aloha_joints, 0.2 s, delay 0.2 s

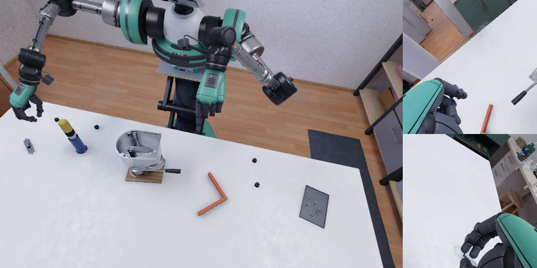R joints -7 102 8 107 69 -55 55, 511 -463 190, -1 0 -100, 91 -42 -1, 7, tips 16 39 120, 23 61 124, 6 61 123, -10 40 64, -21 39 57. L joints 77 45 -36 121 60 -112 51, 473 177 354, 0 0 -100, -100 0 0, 72, tips 15 12 123, 15 -106 124, 6 -44 74, -10 -40 66, -21 -39 60. Torso joints 230. Base. Camera 925 245 851, -60 -9 -80, -22 97 5
[1.350, 0.794, -0.627, 2.114, 1.042, -1.953, 0.891, 0.75, 0.015, 0.012, 0.123, 0.015, -0.106, 0.124, 0.006, -0.044, 0.074, -0.010, -0.040, 0.066, -0.021, -0.039, 0.060, -0.118, 1.774, 0.132, 1.862, 1.207, -0.959, 0.953, 0.07, 0.016, 0.039, 0.120, 0.023, 0.061, 0.124, 0.006, 0.061, 0.123, -0.010, 0.040, 0.064, -0.021, 0.039, 0.057, 0.230, 0.000, 0.000, 0.000]

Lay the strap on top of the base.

[1.350, 0.793, -0.628, 2.114, 1.042, -1.954, 0.890, 0.75, 0.015, 0.012, 0.123, 0.016, -0.106, 0.124, 0.006, -0.044, 0.074, -0.010, -0.040, 0.066, -0.021, -0.039, 0.060, -0.491, 1.904, 0.239, 1.599, 1.237, -0.720, 1.059, 0.31, 0.015, 0.024, 0.125, 0.024, 0.069, 0.126, 0.006, 0.069, 0.126, -0.010, 0.040, 0.066, -0.021, 0.039, 0.059, 0.230, 0.000, 0.000, 0.000]
